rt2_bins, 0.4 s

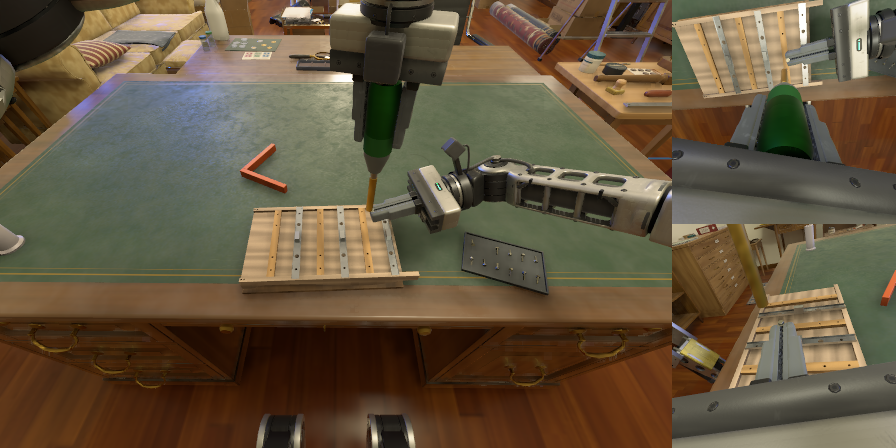R 443 -72 103, -18 96 -19, 98 19 2, 2. L 424 -54 271, 0 0 -100, -31 -95 0, 38. Base. Head 0 50. Camera 117 0 462, 64 0 -77, 0 -100 0

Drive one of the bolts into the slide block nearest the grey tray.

0 128 131 129 132 132 126 255 128 128 128 128 128 128 255 128 128 128 128 128
